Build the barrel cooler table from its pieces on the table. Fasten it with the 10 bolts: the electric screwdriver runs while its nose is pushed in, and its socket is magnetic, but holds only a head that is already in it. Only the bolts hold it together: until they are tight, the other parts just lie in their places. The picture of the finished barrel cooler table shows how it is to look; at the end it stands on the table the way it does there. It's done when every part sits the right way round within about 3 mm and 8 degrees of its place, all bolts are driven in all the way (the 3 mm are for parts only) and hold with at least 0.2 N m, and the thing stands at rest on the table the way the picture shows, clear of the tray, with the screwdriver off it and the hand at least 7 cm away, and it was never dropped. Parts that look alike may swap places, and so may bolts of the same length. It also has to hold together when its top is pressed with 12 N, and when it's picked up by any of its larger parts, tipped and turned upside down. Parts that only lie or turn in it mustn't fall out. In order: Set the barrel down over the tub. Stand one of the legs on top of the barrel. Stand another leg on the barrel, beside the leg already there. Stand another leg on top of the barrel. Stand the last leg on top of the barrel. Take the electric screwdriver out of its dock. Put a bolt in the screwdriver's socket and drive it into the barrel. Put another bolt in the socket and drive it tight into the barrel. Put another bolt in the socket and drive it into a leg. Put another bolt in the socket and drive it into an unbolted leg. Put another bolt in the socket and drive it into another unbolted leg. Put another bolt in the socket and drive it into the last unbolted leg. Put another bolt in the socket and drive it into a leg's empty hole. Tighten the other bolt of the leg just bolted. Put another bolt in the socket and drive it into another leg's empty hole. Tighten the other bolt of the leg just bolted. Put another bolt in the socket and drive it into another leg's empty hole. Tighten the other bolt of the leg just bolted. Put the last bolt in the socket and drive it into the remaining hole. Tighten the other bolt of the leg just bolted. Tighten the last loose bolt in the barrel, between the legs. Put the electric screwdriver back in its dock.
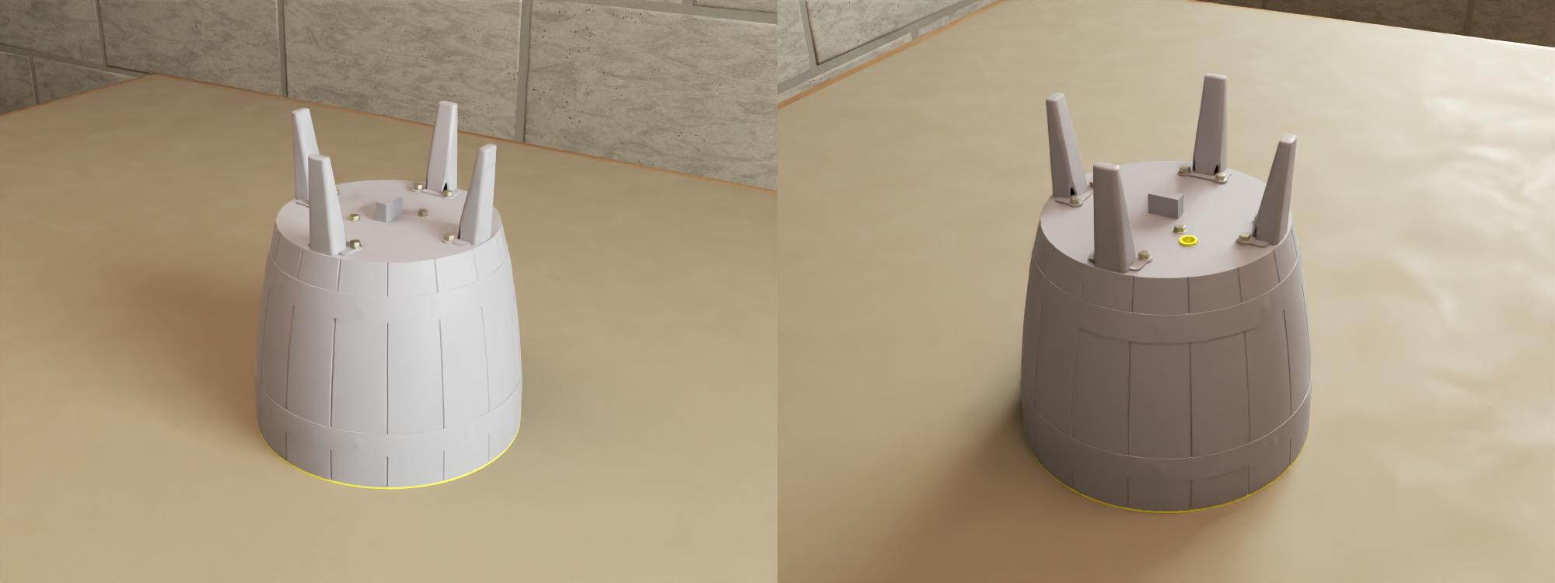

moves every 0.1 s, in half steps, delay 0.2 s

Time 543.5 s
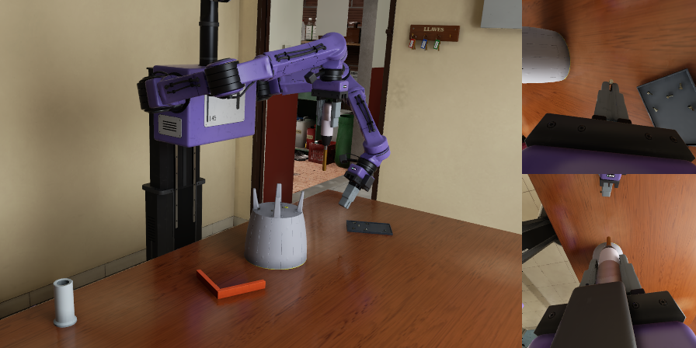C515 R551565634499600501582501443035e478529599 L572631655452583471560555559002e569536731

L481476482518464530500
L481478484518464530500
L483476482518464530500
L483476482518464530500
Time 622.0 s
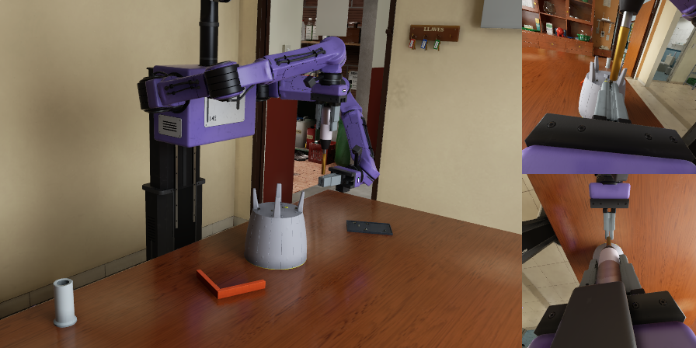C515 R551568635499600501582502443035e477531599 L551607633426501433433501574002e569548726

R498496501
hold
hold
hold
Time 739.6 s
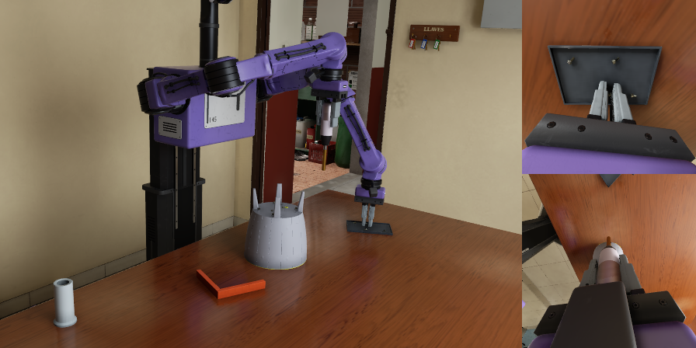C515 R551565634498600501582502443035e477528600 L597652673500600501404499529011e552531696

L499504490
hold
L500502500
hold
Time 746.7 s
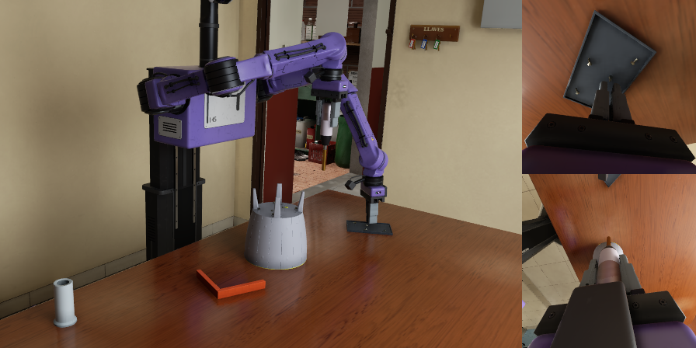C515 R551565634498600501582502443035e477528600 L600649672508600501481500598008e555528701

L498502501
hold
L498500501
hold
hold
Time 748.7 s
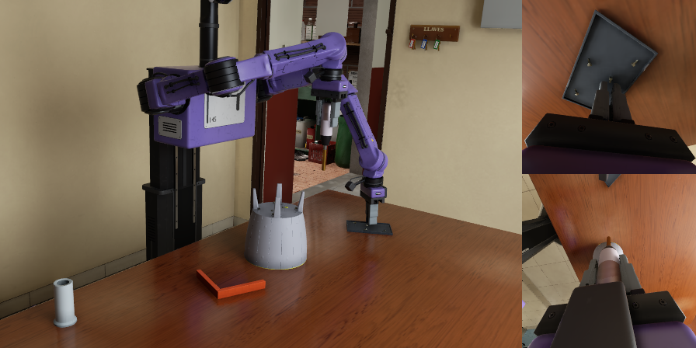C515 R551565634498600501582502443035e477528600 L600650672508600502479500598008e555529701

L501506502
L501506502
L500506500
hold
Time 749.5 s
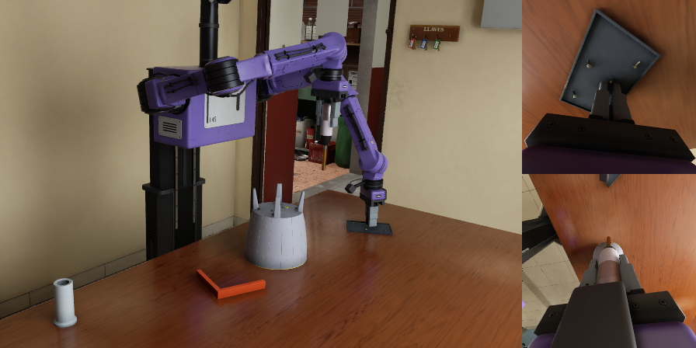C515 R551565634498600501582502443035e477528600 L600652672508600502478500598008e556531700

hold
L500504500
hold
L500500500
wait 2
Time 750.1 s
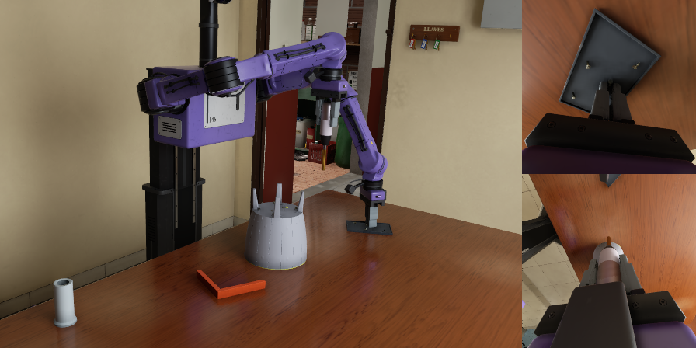C515 R551565634498600501582502443035e477528600 L600653672508600502478500598008e556531700

hold
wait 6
L500500500500500500497
hold
L500500500500500500497
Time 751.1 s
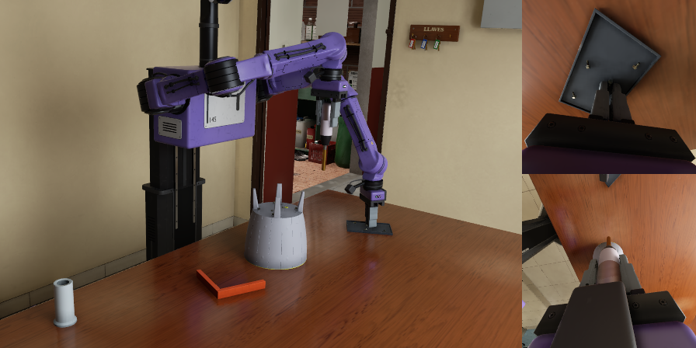C515 R551565634498600501582502443035e477528600 L600653672508600502478500598008e556531700

hold
hold
L498500501499500498509
hold
hold
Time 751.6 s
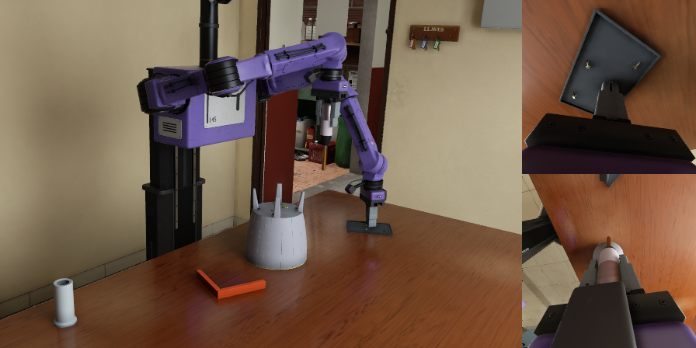C515 R551565634498600501582502443035e477528600 L600653672507600502478500598001e556531700

L500500500
L500500500500500500509
hold
hold
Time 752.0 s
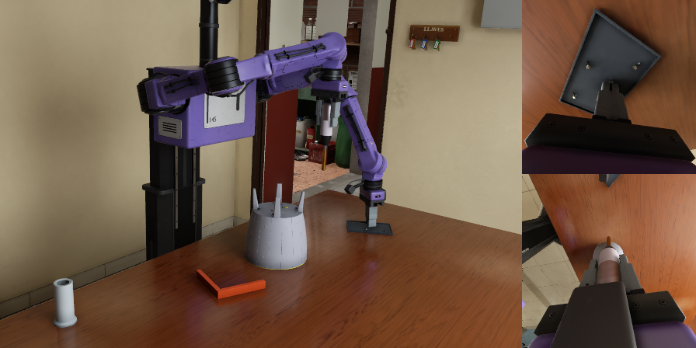C515 R551565634498600501582502443035e477528600 L600653672508600502478500598002e555531700

hold
hold
hold
hold
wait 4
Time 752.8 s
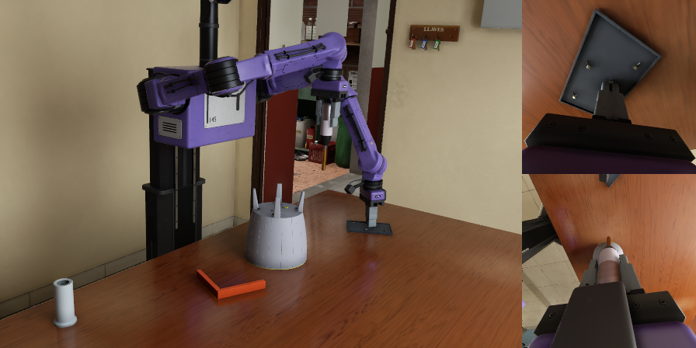C515 R551565634498600501582502443035e477528600 L600653672508600502478500598002e555531700

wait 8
L498494501
L498472499501500502500
L493454496497498505500
L482444488493494514500
L470446481488492524500
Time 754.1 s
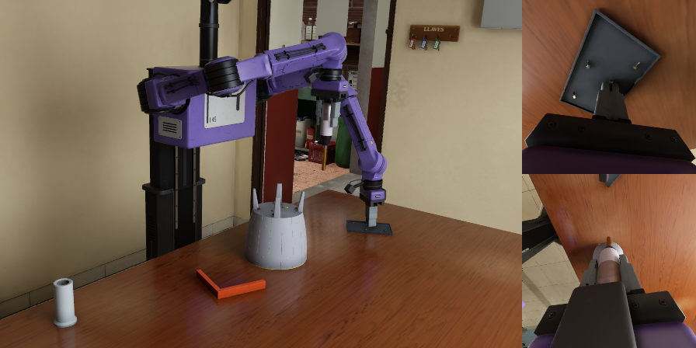C515 R551565634498600501582502443035e477528600 L600652672508600502478500598002e555530700

L458454474482490534500
L453462469480490540500
L451466463478488543500
L451466461476488543500
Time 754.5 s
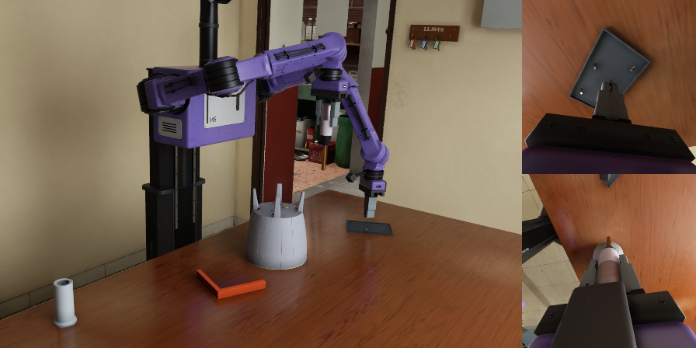C515 R551565634498600501582502443035e477528600 L596643669498600497474503597002e557524705

L451466461476488543500
L451464461476488543500
L449464464476488543500
L449464464476486543500
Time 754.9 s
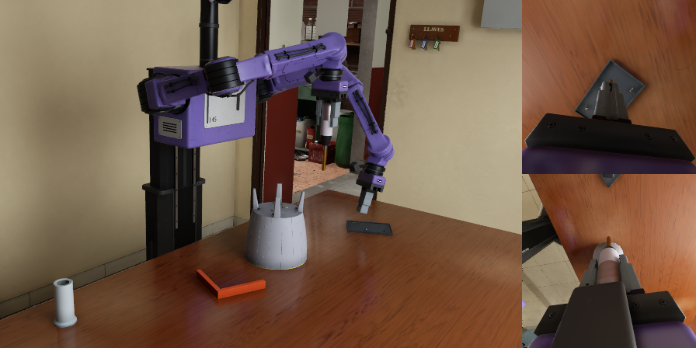C515 R551565634498600501582502443035e477528600 L589638663476596484467508594002e561525714

L449464464476486543500
L449462462476486543500
L451462461476488543500
L451462463478488543500
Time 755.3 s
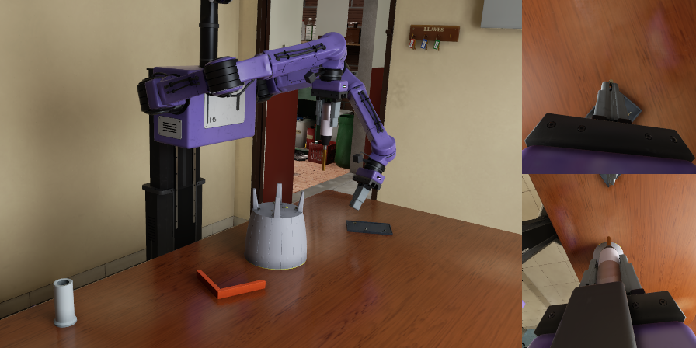C515 R551565634498600501582502443035e477528600 L581633658456585470458510590002e565529720

L453462463478488543500
L454460465478488543500
L454460465476488543500
L453458463476488541500
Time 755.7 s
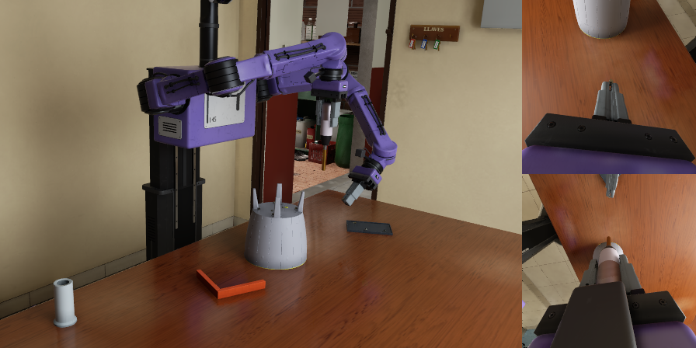C515 R551565634498600501582502443035e477528600 L574627652441568457450510586002e568534725

L456458464476486541500
L456458464476486541500
L458456465478486543500
L458456467478488543500
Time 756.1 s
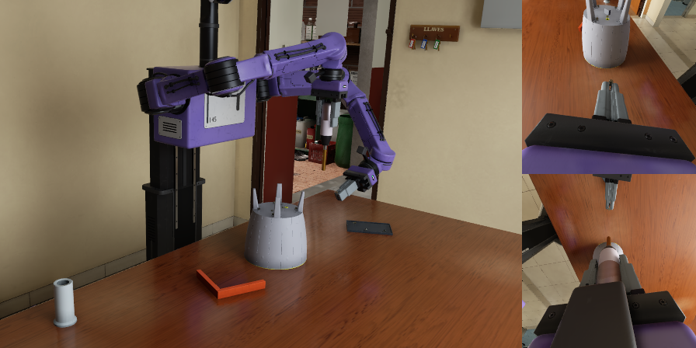C515 R551565634498600501582502443035e477528600 L566621646430547446442508581002e569540729

L460458467479490539500
L460460465481490532500
L459462461487494522500
L459466461493496512500
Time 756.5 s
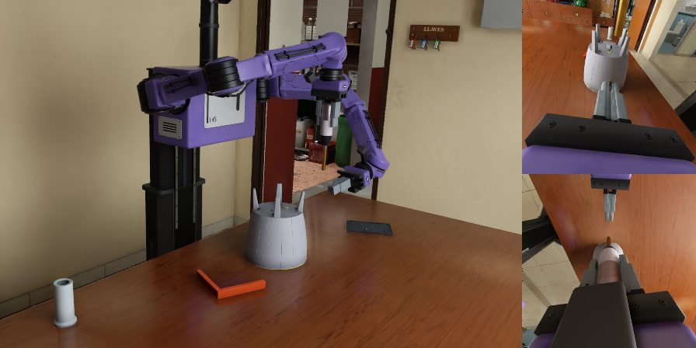C515 R551565634498600501582502443035e477528600 L560615641426523436435503576002e570546731

L465472468
L476480477
L487486489
L493490498
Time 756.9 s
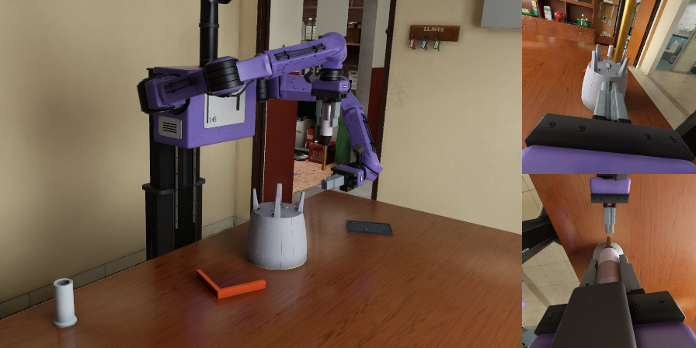C515 R551565634498600501582502443035e477528600 L553610635427512433433501574002e570548731

L496492501
L498492501
hold
hold
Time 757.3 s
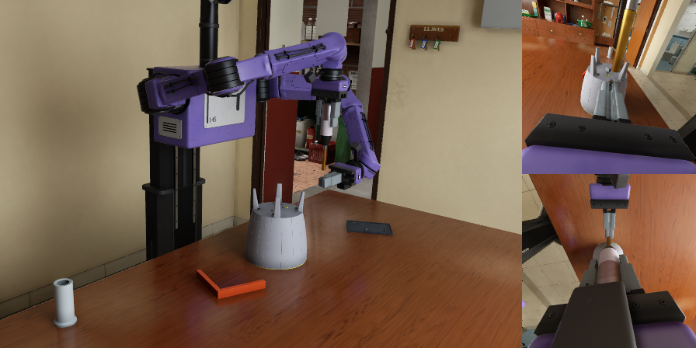C515 R551565634498600501582502443035e477528600 L552608634427512433433501574002e570546730

hold
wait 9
R496504499
R489512497 L499500502
R488516495
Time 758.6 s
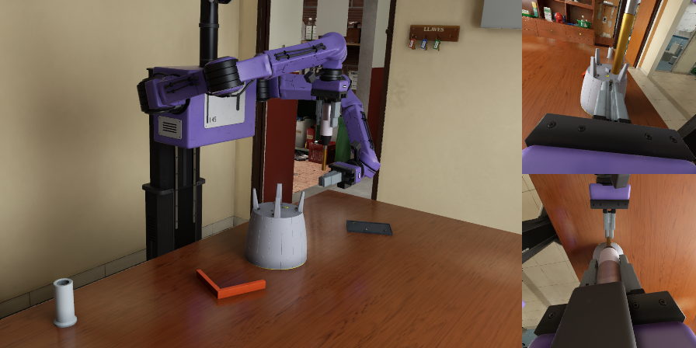C515 R551565634498600501582502443035e477528600 L552607633427512433433501574002e570546731

R491514496
R495510497
R496508501
R498508501
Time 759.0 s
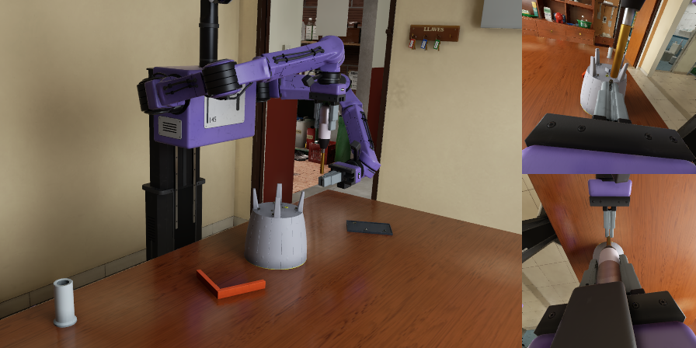C515 R549568634499600501582502443035e476530598 L552607634427512433433501574002e570546731

R499508502
R498506501
R498506501 L500498500
R498506501
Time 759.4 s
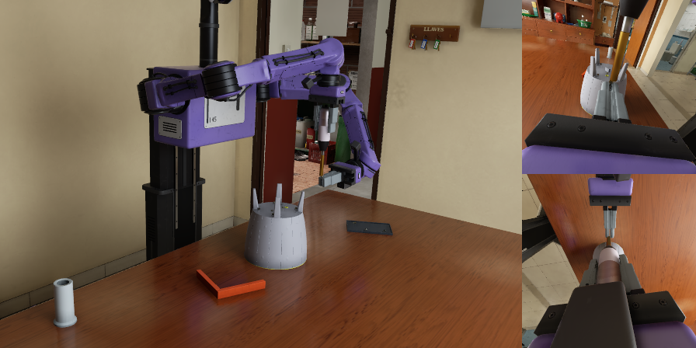C515 R549569634498600501582502443035e476531597 L552607634427513433433501574002e570546731

L500496500499500502500
L498496499494500508500
L497496497486500516500
R500500500 L497496497484500519500
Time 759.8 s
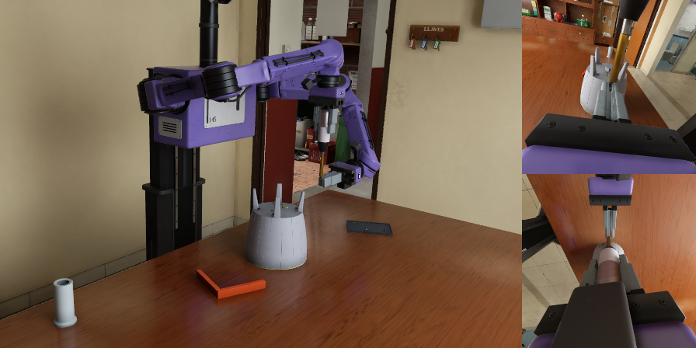C515 R549570634499600500582501443035e476531597 L552608634427513433433501574003e570546731

R501496502 L498496499487500514500
R501492502
R499488502
R501486502
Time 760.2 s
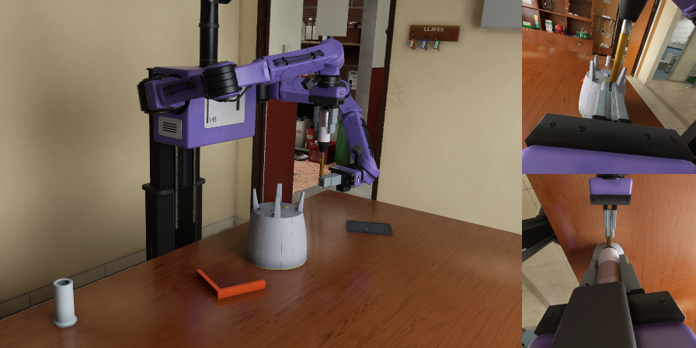C515 R549570634498600500582502443035e476531597 L551607633426502433433500574002e570551730

R503486503 L499502502
R507488504
R509490504
R507492504 L500500500
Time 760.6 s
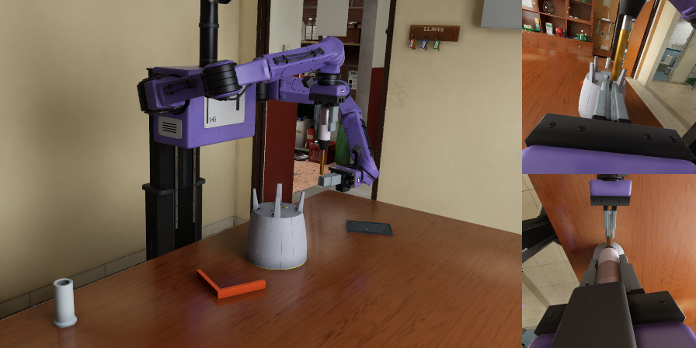C515 R550568634498600501582502443035e477530598 L551607633426501433433501574002e570552730

hold
hold
hold
hold
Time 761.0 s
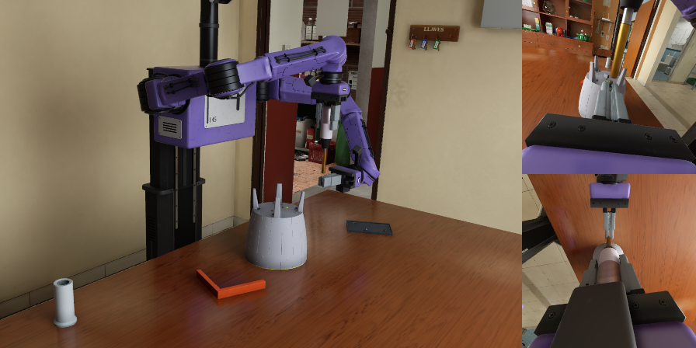C515 R551568634498600501582502443035e477530599 L551607633426501433433501574002e570552730

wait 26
R498498499
R496502493
R493506489
R496506491
R497504495
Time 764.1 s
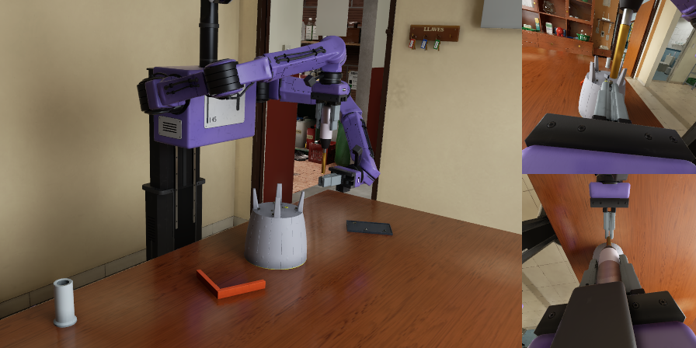C515 R550568634498600501582502443035e477530598 L551607633426501433433501574002e570552730

R500502500
R499502502
R499502502
R498502501
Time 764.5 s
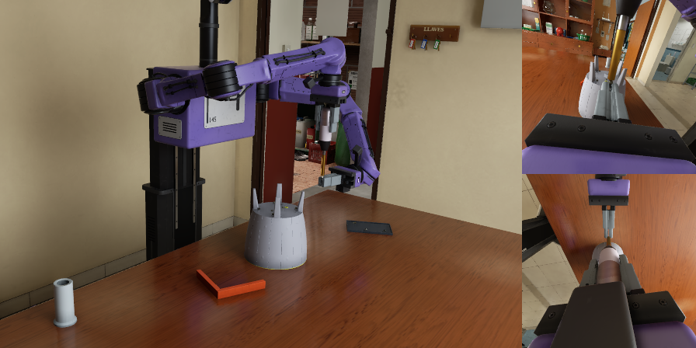C515 R550569633498600501582502443035e476530598 L551607633426501433433501574002e570552730

R500502500
R500504500
R500506500
R498508501
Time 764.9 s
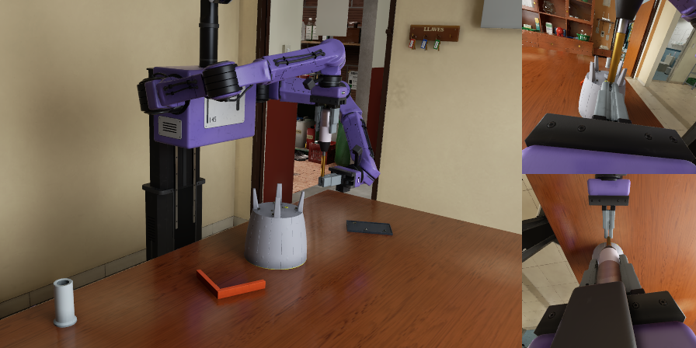C515 R550570633498600501582502443035e476531598 L551607633426501433433501574002e570552730

R498510501
R498510501
R500510500
hold
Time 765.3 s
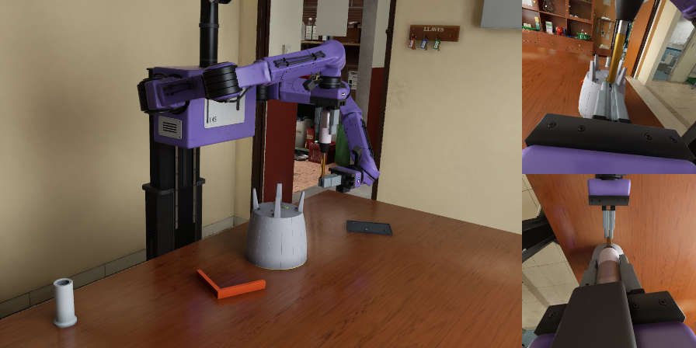C515 R550571633498600501582502443035e476532598 L551608633426501433433500574003e570552730

hold
hold
R498498501
R498494501
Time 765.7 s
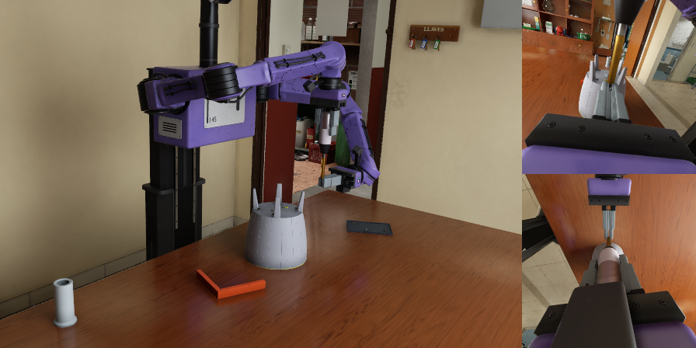C515 R550571633498600501582502443035e477532598 L552608633426501433433500574003e570552730

R498492501
R498494501
hold
hold
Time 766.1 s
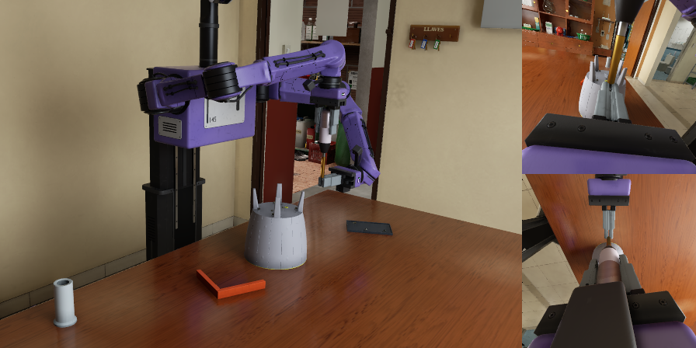C515 R550571633498600501582502443035e476531598 L551607633426501433433501574002e570552730

hold
hold
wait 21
L498500501500500500514
L498500501500500500510
